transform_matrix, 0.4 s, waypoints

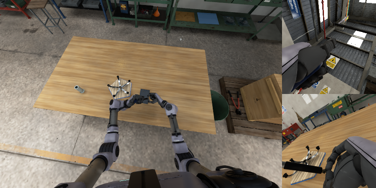R 463 -91 121, 11 90 -43, 99 -15 -5, 0, tips 15 40 108, 21 51 109, 5 44 67, -12 41 60, -27 39 54. L 366 -39 307, -61 -71 34, -71 30 -64, 0, tips 66 -94 79, 21 -42 74, 5 -40 73, -11 -37 71, -28 -44 73. Base. Camera 216 -7 890, 36 -4 -93, -12 -99 0
right matrix: 0.111 0.987 0.114 0.463 0.419 -0.150 0.895 -0.091 0.901 -0.052 -0.430 0.121; gripper: 0.000; thumb: 0.015 0.040 0.108; index: 0.021 0.051 0.109; middle: 0.005 0.044 0.067; ring: -0.012 0.041 0.060; little: -0.027 0.039 0.054
left matrix: -0.353 -0.706 -0.614 0.366 0.635 0.301 -0.712 -0.039 0.687 -0.641 0.342 0.307; gripper: 0.000; thumb: 0.066 -0.094 0.079; index: 0.021 -0.042 0.074; middle: 0.005 -0.040 0.073; ring: -0.011 -0.037 0.071; little: -0.028 -0.044 0.073
base: 0.000 0.000 0.000

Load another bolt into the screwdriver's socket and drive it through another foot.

right matrix: 0.113 0.988 0.106 0.462 0.420 -0.144 0.896 -0.090 0.900 -0.057 -0.432 0.124; thumb: 0.016 0.042 0.107; index: 0.020 0.047 0.106; ring: -0.011 0.041 0.060
left matrix: -0.357 -0.703 -0.615 0.365 0.634 0.302 -0.712 -0.039 0.686 -0.644 0.338 0.307; thumb: 0.064 -0.095 0.079; index: 0.021 -0.043 0.070; middle: 0.005 -0.042 0.069; ring: -0.011 -0.039 0.067; little: -0.028 -0.044 0.071
